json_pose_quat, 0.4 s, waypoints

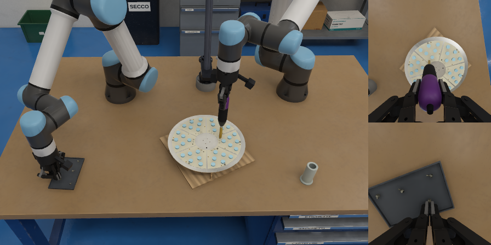R 561 -598 28, 0 0 -100, 91 -42 0, 2. L 407 28 253, 1 1 -100, 94 -35 1, 35. Camera 1305 -138 1034, -71 2 -70, 2 100 0
{"right": {"position": [0.561, -0.598, 0.028], "rotation": [0.001, 0.842, 0.540, -0.002], "gripper": 0.002}, "left": {"position": [0.407, 0.028, 0.253], "rotation": [0.001, 0.821, 0.570, 0.006], "gripper": 0.035}}

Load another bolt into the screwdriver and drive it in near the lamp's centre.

{"right": {"position": [0.561, -0.598, 0.032], "gripper": 0.000}, "left": {"position": [0.407, 0.027, 0.259], "gripper": 0.025}}
